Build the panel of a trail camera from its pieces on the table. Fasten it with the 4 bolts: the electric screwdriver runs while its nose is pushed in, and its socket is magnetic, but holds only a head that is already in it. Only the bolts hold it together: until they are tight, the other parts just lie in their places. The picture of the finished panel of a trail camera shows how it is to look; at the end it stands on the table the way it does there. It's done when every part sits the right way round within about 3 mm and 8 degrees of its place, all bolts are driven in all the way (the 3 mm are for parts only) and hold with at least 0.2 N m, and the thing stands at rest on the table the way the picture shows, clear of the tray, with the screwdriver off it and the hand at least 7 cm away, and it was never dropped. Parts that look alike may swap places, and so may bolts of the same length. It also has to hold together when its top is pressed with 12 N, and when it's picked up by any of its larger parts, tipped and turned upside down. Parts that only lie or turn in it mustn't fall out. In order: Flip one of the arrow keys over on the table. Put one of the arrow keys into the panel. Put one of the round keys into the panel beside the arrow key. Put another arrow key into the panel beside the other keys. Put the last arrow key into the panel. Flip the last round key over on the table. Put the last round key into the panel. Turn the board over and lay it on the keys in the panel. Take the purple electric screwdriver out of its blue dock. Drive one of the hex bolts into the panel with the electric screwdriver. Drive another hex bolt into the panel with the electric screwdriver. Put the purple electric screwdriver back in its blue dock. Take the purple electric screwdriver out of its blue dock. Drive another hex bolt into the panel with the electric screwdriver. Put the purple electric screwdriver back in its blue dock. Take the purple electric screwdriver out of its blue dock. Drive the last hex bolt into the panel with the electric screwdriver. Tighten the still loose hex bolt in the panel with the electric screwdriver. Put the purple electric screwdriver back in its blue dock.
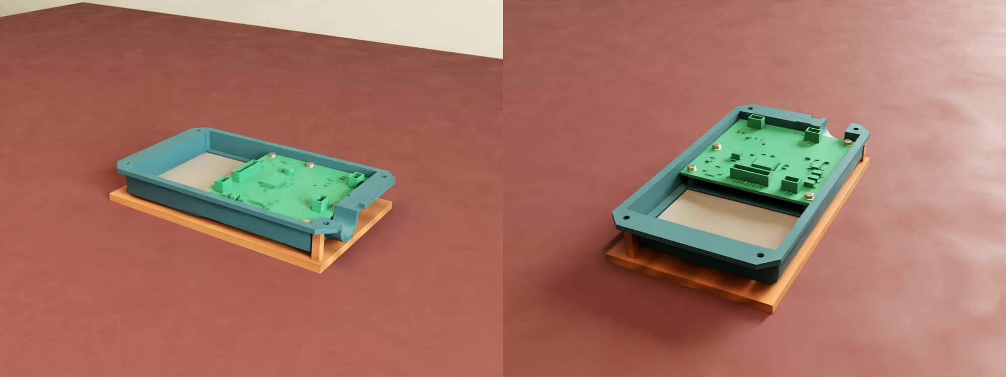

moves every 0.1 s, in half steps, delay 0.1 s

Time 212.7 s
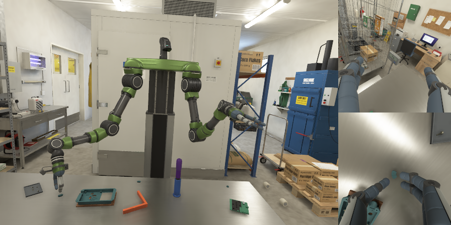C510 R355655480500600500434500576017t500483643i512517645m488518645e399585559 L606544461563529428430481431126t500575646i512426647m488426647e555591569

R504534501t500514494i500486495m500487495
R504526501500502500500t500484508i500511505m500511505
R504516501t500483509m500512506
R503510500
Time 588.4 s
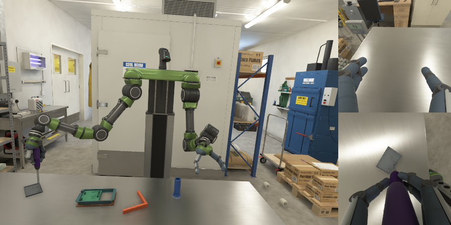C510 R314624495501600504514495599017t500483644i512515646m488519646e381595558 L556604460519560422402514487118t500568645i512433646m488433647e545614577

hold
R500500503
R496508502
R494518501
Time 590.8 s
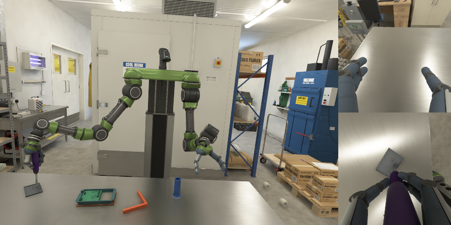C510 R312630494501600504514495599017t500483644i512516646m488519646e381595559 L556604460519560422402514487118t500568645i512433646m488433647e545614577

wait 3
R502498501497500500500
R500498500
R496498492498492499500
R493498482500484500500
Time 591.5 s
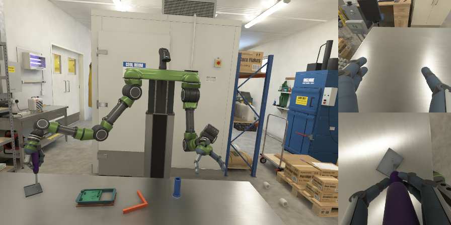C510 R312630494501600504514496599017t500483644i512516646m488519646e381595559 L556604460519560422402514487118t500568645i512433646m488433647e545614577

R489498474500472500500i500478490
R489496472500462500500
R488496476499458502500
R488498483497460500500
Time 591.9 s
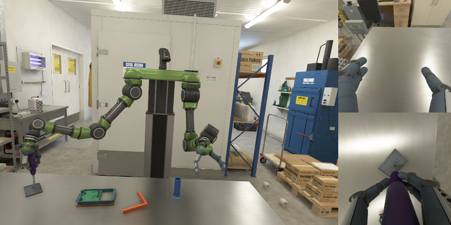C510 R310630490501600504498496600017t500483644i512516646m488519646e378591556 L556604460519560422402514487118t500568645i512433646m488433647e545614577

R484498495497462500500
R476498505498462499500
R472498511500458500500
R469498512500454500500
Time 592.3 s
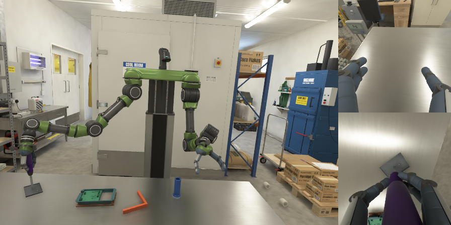C510 R307630489500600504476496597017t500483644i512516646m488519646e373586554 L556604460519560422402514487118t500568645i512433646m488433647e545614577

R466498512499452502500
R464498511499454502500
R466498512499462502500
R469498514500474500500
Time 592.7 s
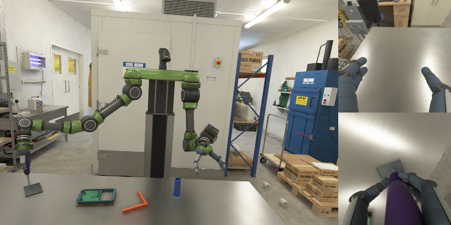C510 R301630490499600504451496587017t500483644i512516646m488519646e366578552 L556604460519560422402514487118t500568645i512433646m488433647e545614577

R478496513
R487496510
R496494505m500475489
R503492502
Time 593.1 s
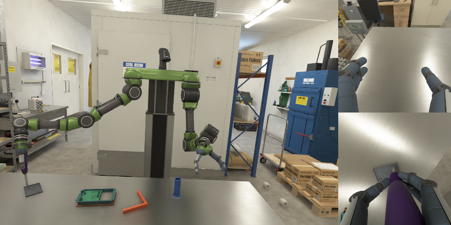C510 R297630492499600504444497583017t500483644i512516646m488519646e361571551 L556604460519560422402514487118t500568645i512433646m488433647e545614577

R507488500
R510484500
R513476502
R515472506
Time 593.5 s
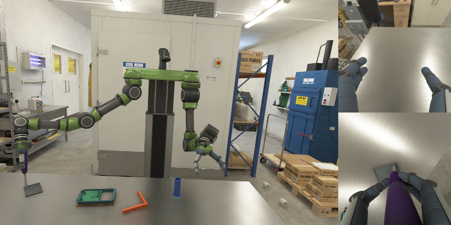C510 R298629492499600504444496583017t500483644i512516646m488519646e362572551 L556604460519560423402514487118t500568645i512433646m488433647e545614577

R517470510
R514474511
R511480508
hold
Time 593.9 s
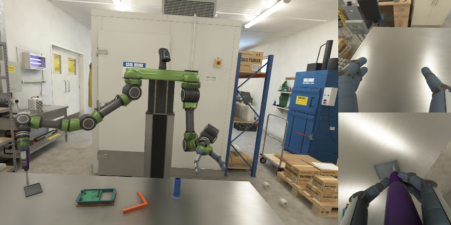C510 R300625493498600503444496583017t500483644i512516646m488519646e364575552 L556604460519560422402514487118t500568645i512433646m488433647e545614577

hold
hold
hold
hold
hold
hold
hold
hold
hold
hold
hold
hold
hold
hold
hold
Rt500525488
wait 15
Ri500478489
hold
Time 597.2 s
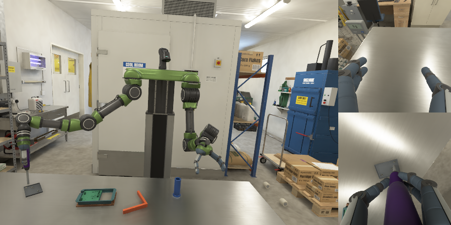C510 R300625493499600504444496583017t500483644i512516646m488519646e364576552 L556604460519560422402514487118t500568645i512433646m488433647e545614577

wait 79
Ri500477489
hold
hold
hold
hold
hold
hold
hold
hold
hold
hold
hold
hold
hold
hold
hold
Rt500525489
hold
R504494501500500503500t500525488
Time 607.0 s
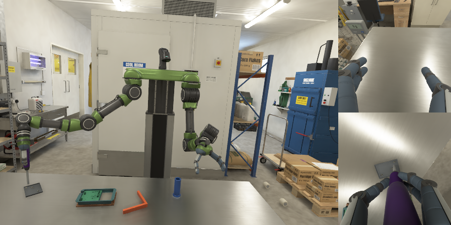C510 R300625493499600504444496583017t500483644i512516646m488519646e364576552 L556604460519560422402514487118t500568645i512433646m488433647e545614577

R507494500501502506500i500478489
R515494496500506513500
R523494492500512520500
R535496486502518531500
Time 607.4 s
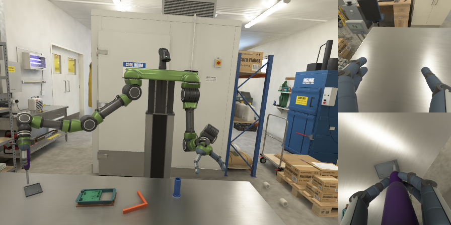C510 R301625493496600504445494584018t500482644i512515646m488519646e366578552 L556604460519560422402514487118t500568645i512433646m488433647e545614577

R543498482502524541500
R554504478503530550500
R562510477502534557500
R566518475503536560500
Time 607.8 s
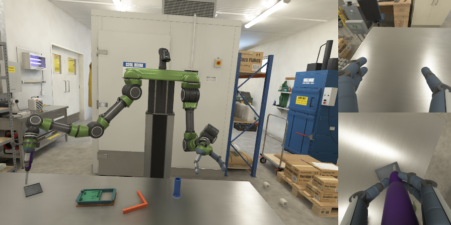C510 R306625490476597507458484589018t500482644i512515646m488519646e378590554 L556604460519560423402514487118t500568645i512433646m488433647e545614577

R568524473503536562500
R566530475503536562500
R565536473503534562500
R562542474503532560500
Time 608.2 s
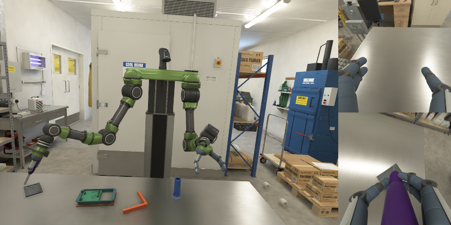C510 R316629486448584516485472595018t500482644i512515646m488519646e397602556 L556604460519560423402514487118t500568645i512433646m488433647e545614577

R559546474502530557500
R552550477502528551500
R546550479502524547500
R538548483502518537500
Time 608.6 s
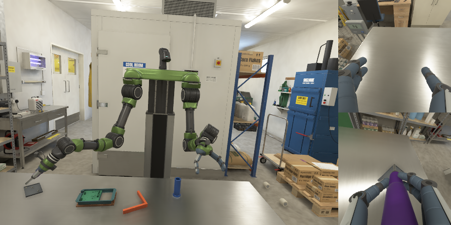C510 R325636482429564529512470595017t500482644i512515646m488519646e409607557 L556604460519560422402514487118t500568645i512433646m488433647e545614577

R530542487501514528500
R520532490500510520500
R513520492500506513500
R507510498i500479490
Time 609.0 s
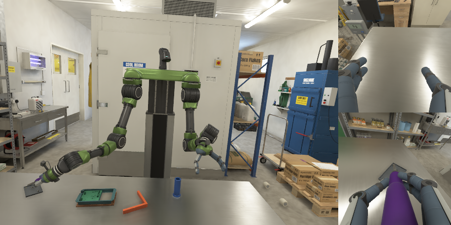C510 R330644480421550537526473593017t500482644i512515645m488519646e413606555 L556604460519560423402514487118t500568645i512433646m488433647e545614577

hold
hold
hold
hold
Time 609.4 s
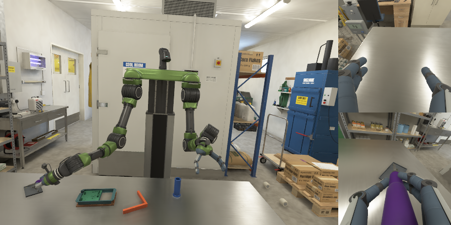C510 R330645479420547538528473592017t500482644i512515645m488519646e413606554 L556604460519560422402514487118t500568645i512433646m488433647e545614577

hold
hold
Rt500526487
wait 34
Ri500479491
hold
hold
hold
hold
hold
hold
hold
hold
hold
hold
hold
hold
hold
hold
hold
hold
hold
hold
hold
hold
hold
hold
hold
hold
hold
hold
hold
hold
Rt500527487
hold
hold
hold
hold
hold
hold
hold
hold
hold
hold
hold
hold
hold
hold
Ri500480491
hold
hold
hold
hold
hold
hold
hold
hold
hold
hold
hold
hold
hold
hold
hold
hold
hold
hold
hold
hold
hold
hold
hold
hold
hold
hold
hold
hold
hold
hold
hold
hold
hold
Rt500527486
hold
hold
hold
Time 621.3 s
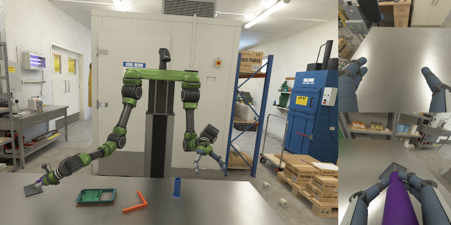C510 R330645479420547538528473592017t500483644i512515646m488519646e413606554 L556604460519560422402514487118t500568645i512433646m488433647e545614577

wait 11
R499498502498500499500
R495502504497498498500
R492506504495498496500
R491508506
R490506507497498498500
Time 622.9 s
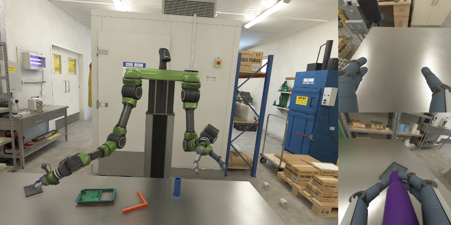C510 R329646479421549537527474593017t500483644i512515646m488519646e413606554 L556604460519560422402514487118t500568645i512433646m488433647e545614577

R490504507
R490502507
R491498506
R492496504
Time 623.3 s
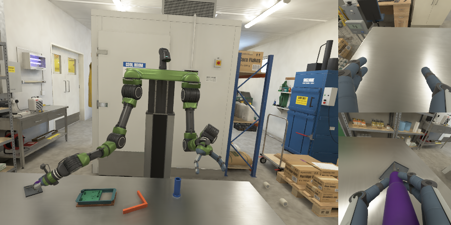C510 R327648480421550536526475593017t500483644i512515646m488519646e412606555 L556604460519560422402514487118t500568645i512433646m488433647e545614577

R493496502
R493496502
R493496502
hold
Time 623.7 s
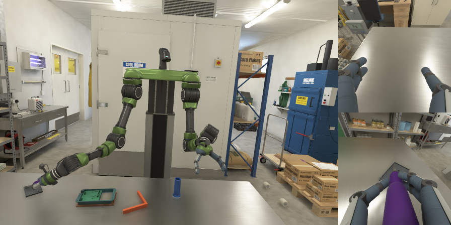C510 R326648480421550536526475593017t500483644i512515646m488519646e411606555 L556604460519560422402514487118t500568645i512433646m488433647e545614577

R495496504
R495496504
hold
hold
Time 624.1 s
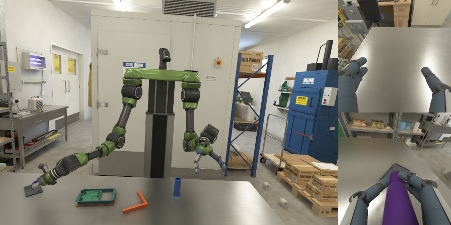C510 R325648480421550536526475593017t500483644i512515646m488519646e411606555 L556604460519560422402514487118t500568645i512433646m488433647e545614577

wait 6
R499496502
R497496500
R496498499508494496500
R497498500519488492500
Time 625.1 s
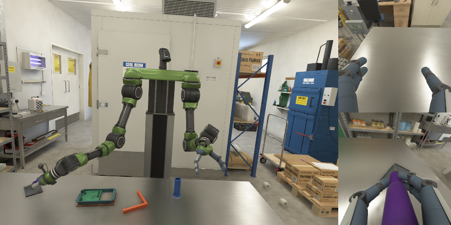C510 R325647480421550536526475593017t500483644i512515646m488519646e411606555 L556604460519560422402514487118t500568645i512433646m488433647e545614577

R499500502531480486500
R500498500536476485500
R498498499535478484500
R497498498530484487500
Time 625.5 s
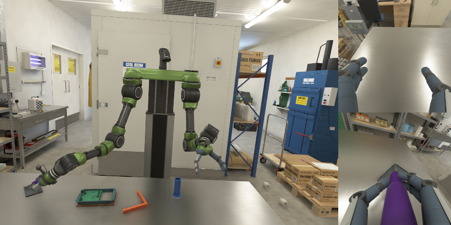C510 R324648480421549536515458590017t500483644i512515646m488519646e409605553 L556604460519560422402514487118t500568645i512433646m488433647e545614577

R498498496516494492500
R498498496498506499500
R495498496490512503500
R495496496492512504500
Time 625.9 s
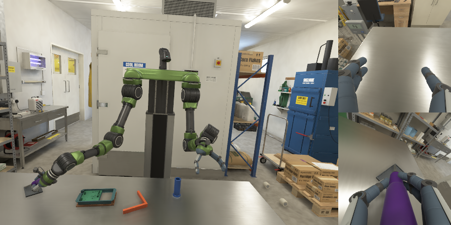C510 R324648480421549538510450586017t500483644i512515646m488519646e408603551 L556604460519560422402514487118t500568645i512433646m488433647e545614577

R495498496504504498500
R496498495519494492500
R496498495530486483500
R496498495537482480500
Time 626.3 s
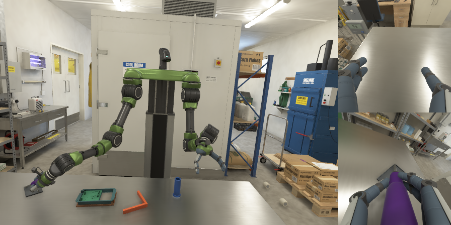C510 R323648479423549541513449585017t500483644i512515646m488519646e407601548 L556604460519560422402514487118t500568645i512433646m488433647e545614577

R497498498537480480500
R500498500534480481500
R499498502520488487500
R500498503501500498500
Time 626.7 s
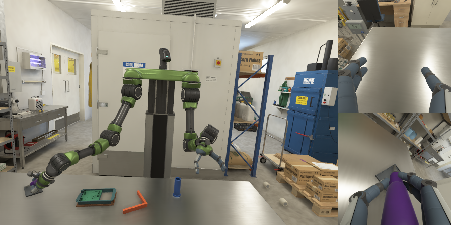C510 R323648478424548543499432574017t500483644i512515646m488519646e404598543 L556604460519560422402514487118t500568645i512433646m488433647e545614577

R499498502489506504500
Ri500480492
R500498503501498498500
R500498503516488492500
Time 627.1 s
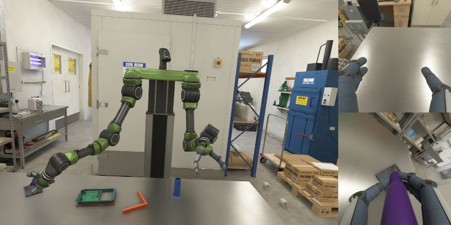C510 R323648478424549543499433574017t500483644i512515646m488519646e404597543 L556604460519560422402514487118t500568645i512433646m488433647e545614577

R500498503528482486500
R500498503534478481500
R500498503534478481500
R503498502532478481500
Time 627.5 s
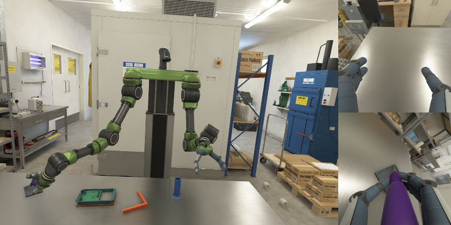C510 R323648478423548543489424565017t500483644i512515646m488519646e403596542 L556604460519560422402514487118t500568645i512433646m488433647e545614577

R503498502518488489500
R500496503501500498500
R500496503489506504500i500480491
R500496503489506504500
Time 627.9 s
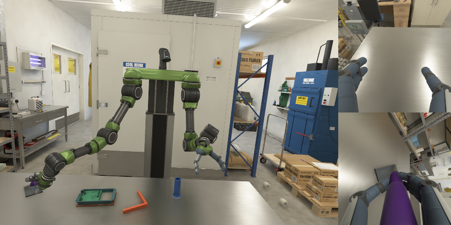C510 R323648478423548543479418553017t500482644i512515646m488519646e401594539 L556604460519560422402514487118t500568645i512433646m488433647e545614577

R500496503501498498500
R500496503517490490500
R500498503529482484500
R500498503534478481500
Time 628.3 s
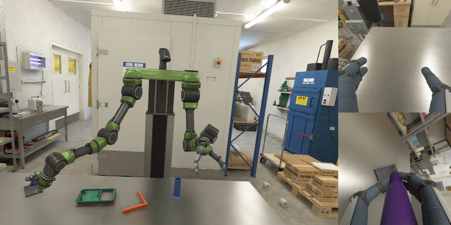C510 R323648478423548543479418554017t500483644i512515646m488519646e402594540 L556604460519560422402514487118t500568645i512433646m488433647e545614577

R500496503534478481500
R500496503532478481500
R500496503517488490500
R500496503494502501500
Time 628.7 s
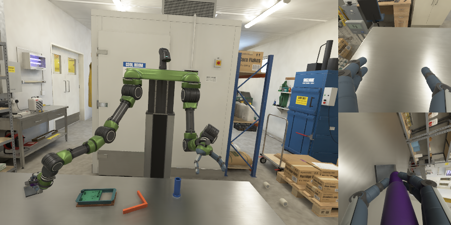C510 R323648478423547543466413534017t500483644i512515646m488519646e399590536 L556604460519560422402514487118t500568645i512433646m488433647e545614577

R500494503476516512500
R500494503467522518500
R500496503466522519500
R500496503467520518500
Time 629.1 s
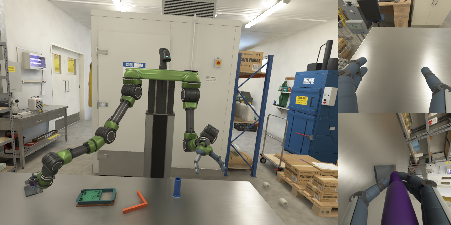C510 R323648478423548543470414541017t500483644i512515646m488519646e400591537 L556604460519560422402514487118t500568645i512433646m488433647e545614577

R500496503475516514500
R500496503484510508500
R502496504
R505494504
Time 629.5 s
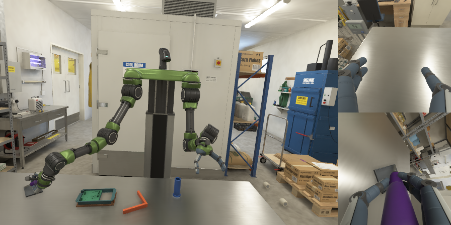C510 R323648478424548543482420557017t500483644i512515646m488519646e402595540 L556604460519560422402514487118t500568645i512433646m488433647e545614577

R508492503
R513492500
R520490497499500502500
R526490495496502502500
